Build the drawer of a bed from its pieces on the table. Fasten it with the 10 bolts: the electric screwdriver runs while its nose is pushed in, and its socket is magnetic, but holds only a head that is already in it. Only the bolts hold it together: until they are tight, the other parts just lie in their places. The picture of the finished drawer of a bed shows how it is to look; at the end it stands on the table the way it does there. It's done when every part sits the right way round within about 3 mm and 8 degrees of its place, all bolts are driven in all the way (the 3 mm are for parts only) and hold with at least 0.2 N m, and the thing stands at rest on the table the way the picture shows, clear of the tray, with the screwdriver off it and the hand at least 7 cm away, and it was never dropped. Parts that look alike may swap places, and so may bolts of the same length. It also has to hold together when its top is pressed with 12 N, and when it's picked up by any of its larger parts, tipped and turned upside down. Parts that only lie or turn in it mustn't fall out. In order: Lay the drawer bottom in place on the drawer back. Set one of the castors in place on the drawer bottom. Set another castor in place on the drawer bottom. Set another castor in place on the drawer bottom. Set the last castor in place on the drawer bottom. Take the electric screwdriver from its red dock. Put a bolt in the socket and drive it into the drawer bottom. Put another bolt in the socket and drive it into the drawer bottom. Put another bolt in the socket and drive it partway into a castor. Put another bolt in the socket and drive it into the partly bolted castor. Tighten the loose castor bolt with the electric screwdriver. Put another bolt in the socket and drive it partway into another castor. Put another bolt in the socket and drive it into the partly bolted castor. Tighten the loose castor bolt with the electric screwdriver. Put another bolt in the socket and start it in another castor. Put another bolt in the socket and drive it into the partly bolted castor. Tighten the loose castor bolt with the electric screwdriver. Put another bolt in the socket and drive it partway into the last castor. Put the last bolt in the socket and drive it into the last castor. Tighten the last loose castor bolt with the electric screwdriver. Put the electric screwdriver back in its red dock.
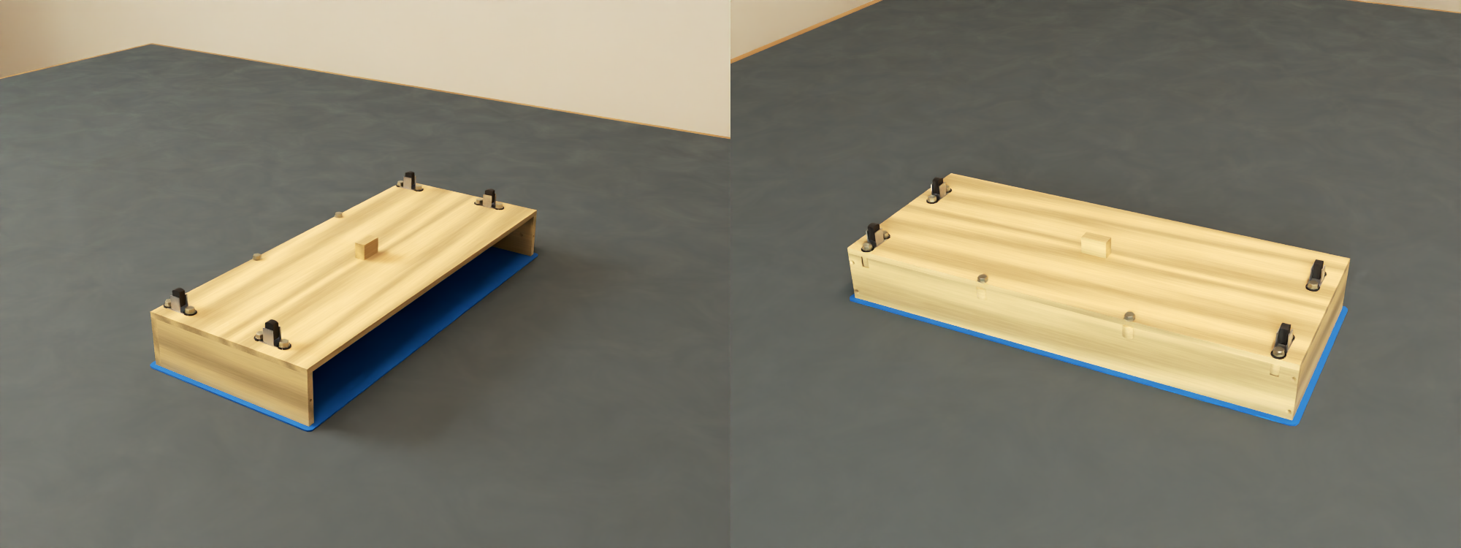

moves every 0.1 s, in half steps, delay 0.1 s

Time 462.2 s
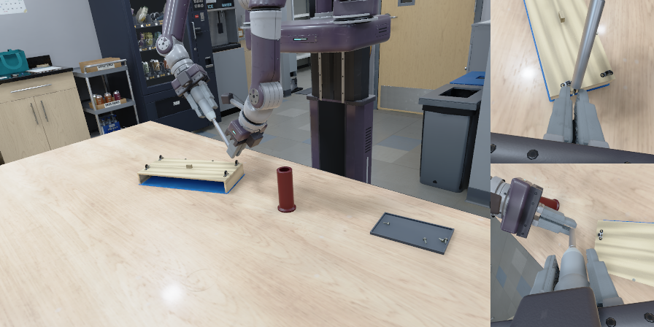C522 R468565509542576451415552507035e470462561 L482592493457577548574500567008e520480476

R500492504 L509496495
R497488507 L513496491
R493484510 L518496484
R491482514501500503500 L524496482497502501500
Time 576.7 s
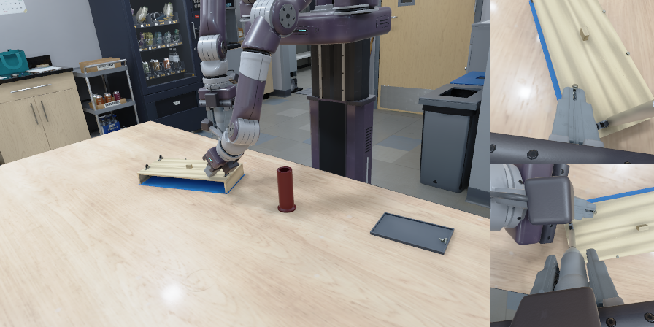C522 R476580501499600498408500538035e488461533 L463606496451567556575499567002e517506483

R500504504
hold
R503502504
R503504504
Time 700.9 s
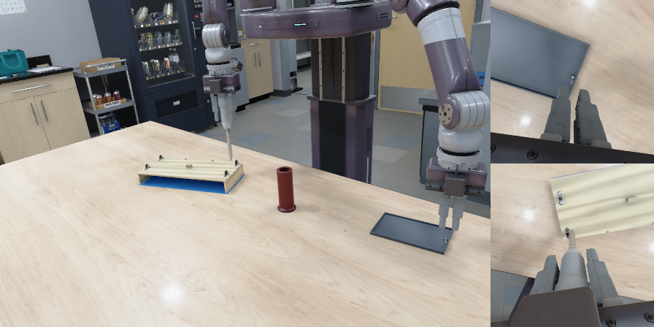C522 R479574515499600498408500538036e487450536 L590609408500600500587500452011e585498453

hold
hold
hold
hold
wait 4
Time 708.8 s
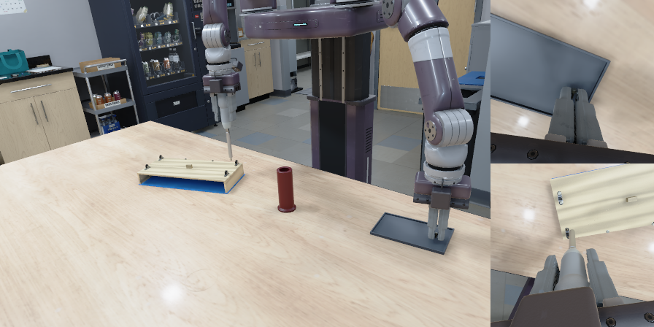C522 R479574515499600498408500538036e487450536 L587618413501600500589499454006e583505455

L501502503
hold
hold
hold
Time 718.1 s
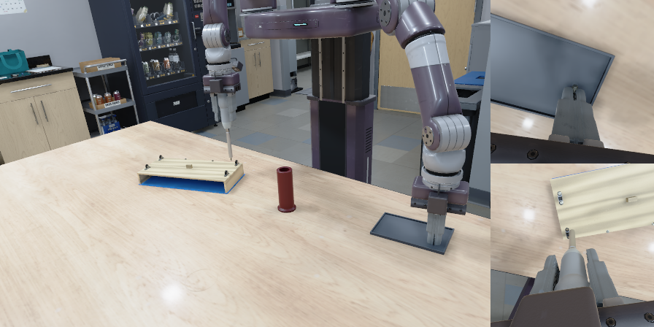C522 R479574515499600498408500538036e487450536 L586620412501600500586499449002e582509456

L499494502
L498486504
L496474505
L495458506
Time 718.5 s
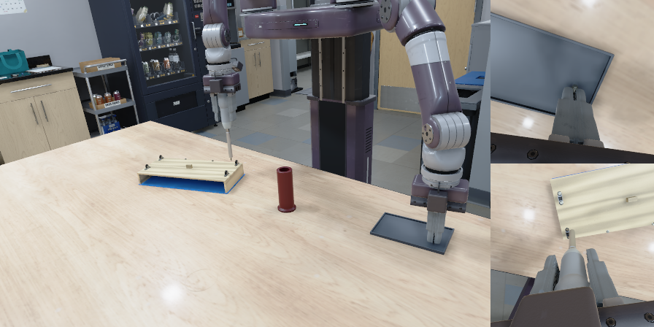C522 R479574515499600498408500538036e487450536 L585618412501600500586499449002e582507456

L491446509
L485438513502498501500
L475438519504496502500
L461444530506490505500
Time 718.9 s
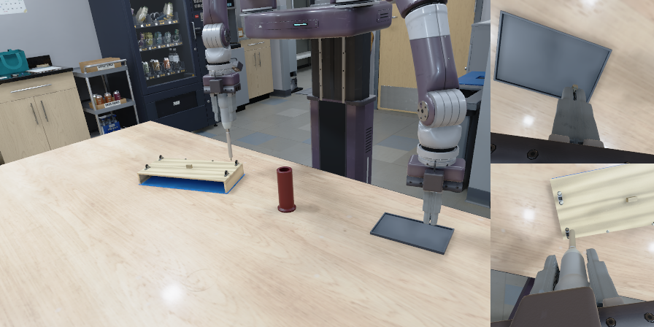C522 R479574515499600498408500538036e487450536 L583607413501600500587499450002e580493453

L447456542510482507500
L431470552514476509500
L419482559516470512500
L413486567519468511500
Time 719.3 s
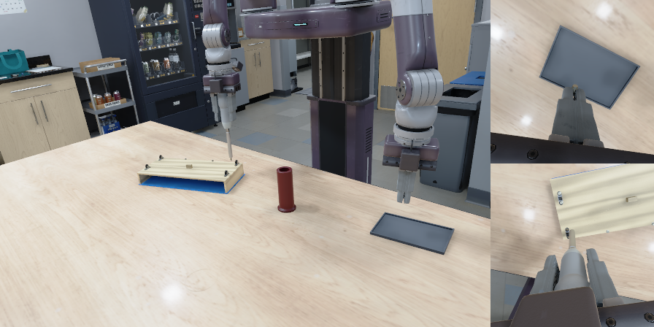C522 R479574515499600498408500538036e487450536 L570599422495600507593507464002e575481452

L413484572520468509500
L414482570518468508500
L415482568519468507500
L416482562520472505500
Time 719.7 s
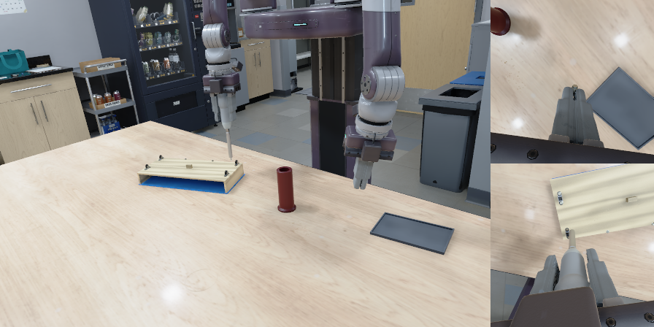C522 R479574515499600498408500538036e487450536 L551596437487598518598515488002e565476454

L416484560518474504500
L419486564519474502500
L418484566519472502500
L418484567520474500500
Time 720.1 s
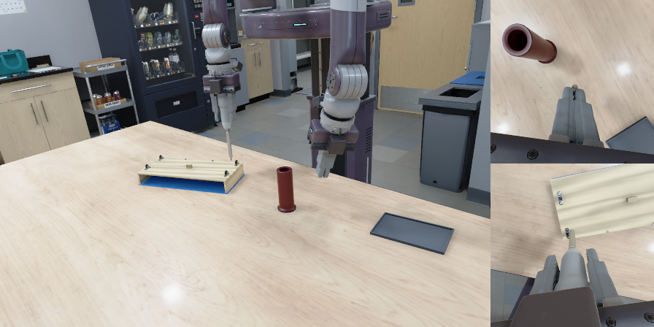C522 R479574515499600498408500538036e487450536 L533593450482594527598516511002e553473457

L418484566520476500500
L421486565518476500500
L421492565516478499500
L420500562514478498500
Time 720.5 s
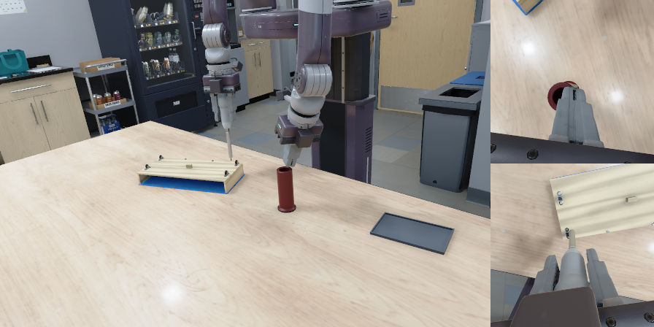C522 R479574515499600498408500538036e487450536 L516590464478591536595512530002e541472463

L417508558512478499500
L413514559511478501500
L410518559511478501500
L412514556511478501500
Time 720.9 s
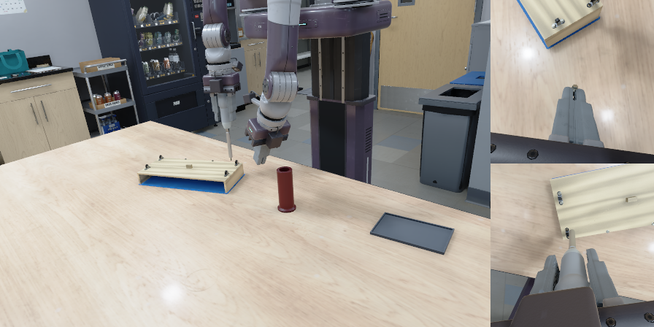C522 R479574515499600498408500538036e487450536 L497593477474588540589506546002e529475470

L412512556512478503500
R504496502 L415512559514478504500
R506496501 L420514562514478504500
R509500500 L425518562511480505500
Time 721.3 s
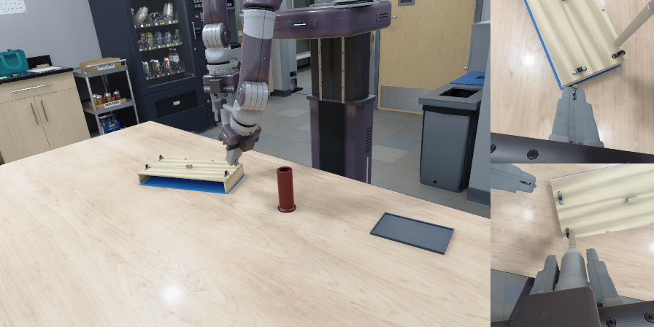C522 R479574515499600498408500538036e487450536 L479596489467584543580501559002e519482479

R512502499 L433520559509486504500
R513504500 L444520553505492503500
R511506501 L457522544503494504500
R506506501 L471524533
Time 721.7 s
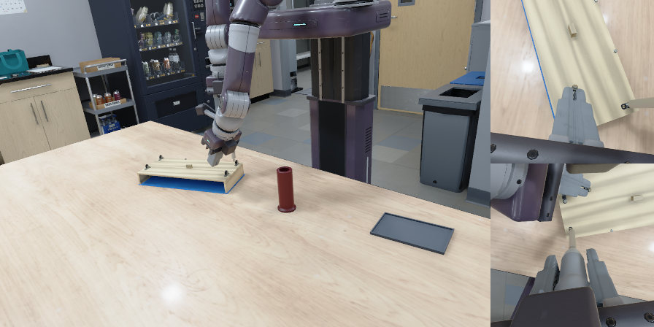C522 R481575515499600498407500538036e489451536 L465601501462581544575499566002e512490489

R502502501 L480522524
L490516513
R501498503 L496510505
L501504503
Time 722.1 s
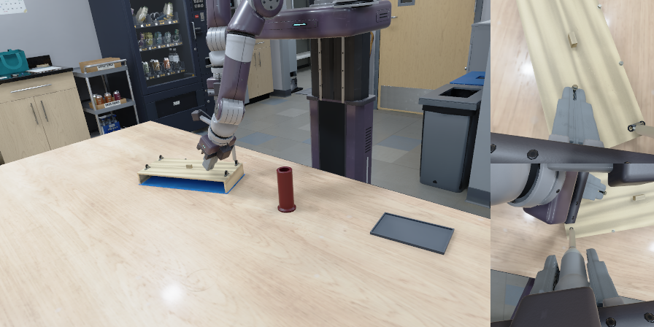C522 R481576515499600498407500538036e489452535 L461605505461581544574499567002e510496493

L501500503
hold
hold
hold
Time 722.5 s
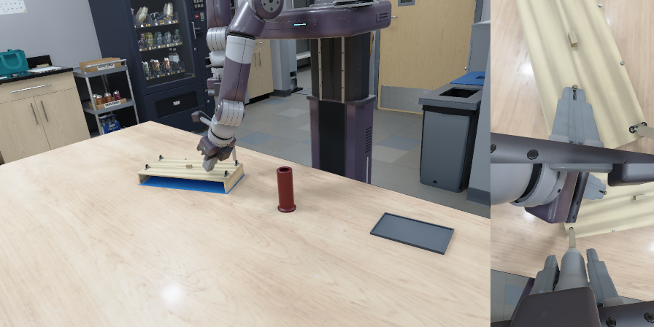C522 R481576515499600498408500538036e489452535 L461606505461581544574499567002e510497493

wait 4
R502498501
R502500501
R504502502
R504504502
R502502501
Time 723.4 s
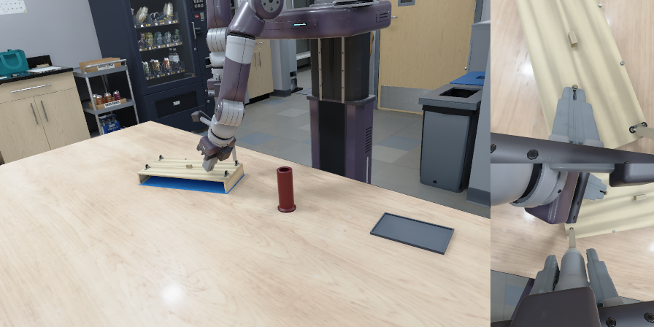C522 R481577515499600498408500538036e489452535 L461606505461581544574499567002e510497493

R502502501
R502504501
R501504503
hold
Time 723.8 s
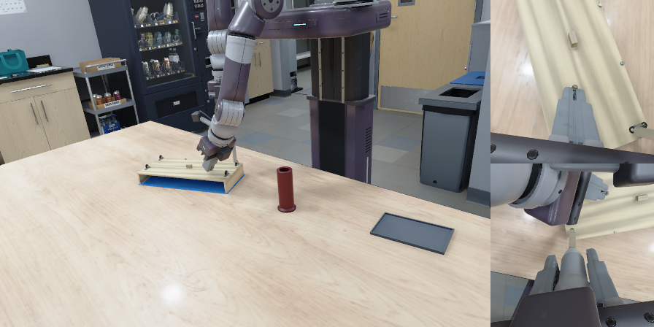C522 R482578514499600498408500538036e489454534 L461606505461581544574499567002e510497493

R501500503
hold
R502500501
hold
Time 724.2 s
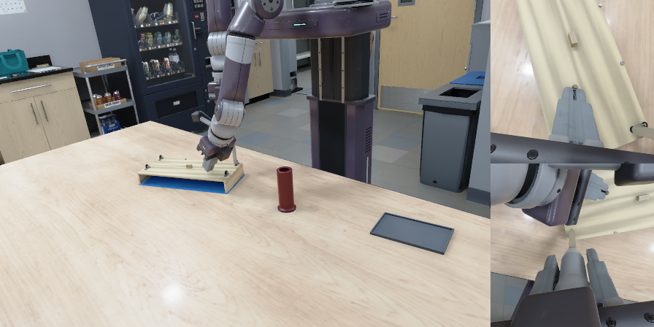C522 R482579515499600498407500538036e489455534 L461606505461581544574499567002e510497493

R502500501
hold
hold
hold
